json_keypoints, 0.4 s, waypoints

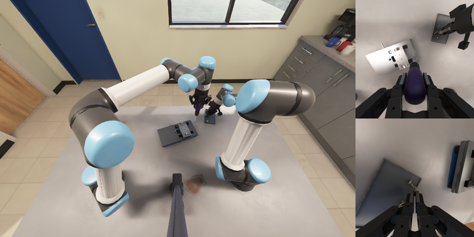R 543 -270 810, -20 37 -90, -32 85 42, 3. L 433 -142 1060, 0 0 -100, 0 -100 0, 34. Camera -86 -1 1616, 60 -1 -80, -1 -100 0
{"right": {"points": [567.6, -314.8, 918.3, 546.7, -279.6, 804.9, 539.3, -260.3, 814.5]}, "left": {"points": [432.5, -142.1, 1179.8, 433.1, -169.1, 1059.8, 433.0, -115.1, 1059.8]}}

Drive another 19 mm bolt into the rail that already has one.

{"right": {"points": [579.6, -346.0, 910.1, 536.9, -281.0, 818.2, 541.2, -265.1, 829.6]}, "left": {"points": [482.8, -199.9, 1194.5, 483.5, -222.4, 1074.6, 483.4, -177.8, 1074.5]}}
